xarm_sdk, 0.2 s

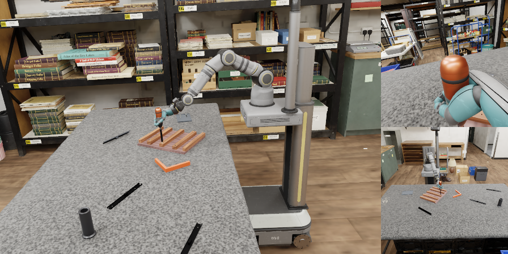R 666 252 150, 40 70 -59, 87 -50 0, 0, tips 13 31 101, 17 39 104, 3 36 101. Base. Camera 423 1842 743, 4 -93 -36, -100 -2 -6
arm.set_servo_cartesian([665.6, 252.2, 149.7, -180.0, -53.7, 60.3])
arm.set_gripper_position(0)
arm.move_thumb(13.5, 31.2, 101.1)
arm.move_index(17.2, 38.7, 103.9)
arm.move_middle(3.4, 35.6, 100.8)
base.move(0.0, 0.0, 0.0)

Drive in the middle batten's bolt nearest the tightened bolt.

arm.set_servo_cartesian([665.5, 251.9, 150.3, -180.0, -53.6, 60.3])
arm.move_thumb(16.6, 46.3, 96.0)
arm.move_index(15.6, 20.5, 93.8)
arm.move_middle(4.0, 34.0, 100.1)
